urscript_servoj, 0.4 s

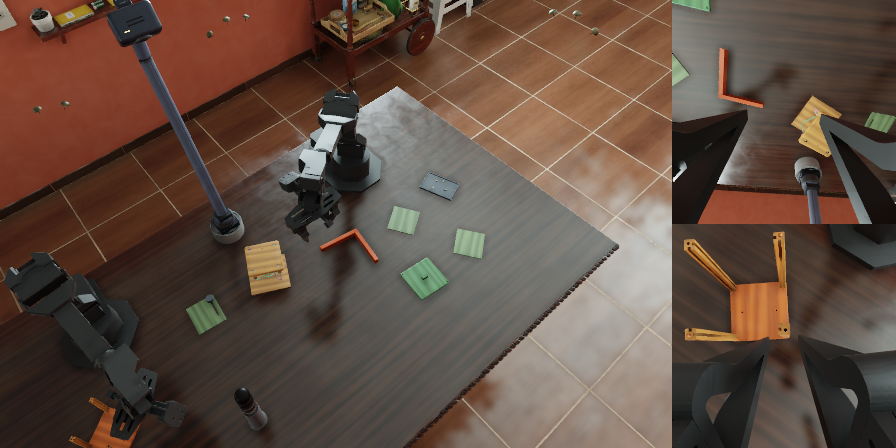R joints 7 8 105 -13 89 152, 365 -479 113, -34 -26 -90, -61 79 0, 26. L joints 52 19 58 1 104 53, 332 121 258, -2 1 -100, 3 -100 -1, 66. Camera 941 -272 1317, -46 34 -82, 63 77 -3
servoj([0.1181, 0.1415, 1.8386, -0.2233, 1.5494, 2.6556]) # right
rq_move(155) # right
servoj([0.9048, 0.3315, 1.0061, 0.0110, 1.8209, 0.9329]) # left
rq_move(0) # left

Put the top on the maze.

servoj([0.1002, 0.1403, 1.9275, -0.2235, 1.4576, 2.6535]) # right
